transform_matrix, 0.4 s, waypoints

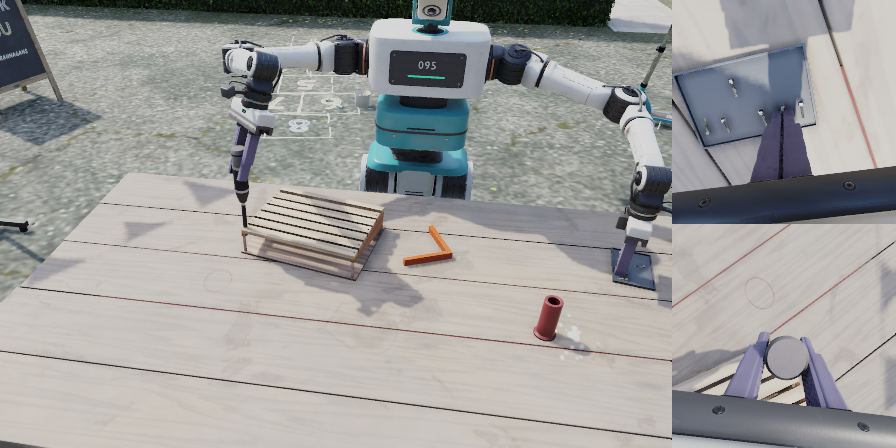R 518 -432 238, 25 -25 -94, -70 -71 0, 36. L 467 523 15, 0 0 -100, 96 -28 0, 1. Base. Camera 1634 -20 875, -82 -13 -56, -15 99 0
right matrix: 0.666 -0.703 0.248 0.518 -0.659 -0.711 -0.247 -0.432 0.350 0.001 -0.937 0.238; gripper: 0.036
left matrix: 0.282 0.959 0.003 0.467 0.959 -0.282 0.000 0.523 0.001 0.003 -1.000 0.015; gripper: 0.001
base: 0.000 0.000 0.000

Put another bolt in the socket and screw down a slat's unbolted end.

right matrix: 0.674 -0.697 0.245 0.519 -0.655 -0.717 -0.239 -0.432 0.342 0.001 -0.940 0.232; gripper: 0.020
left matrix: 0.279 0.960 -0.003 0.467 0.960 -0.279 -0.001 0.523 -0.002 -0.002 -1.000 0.018; gripper: 0.000
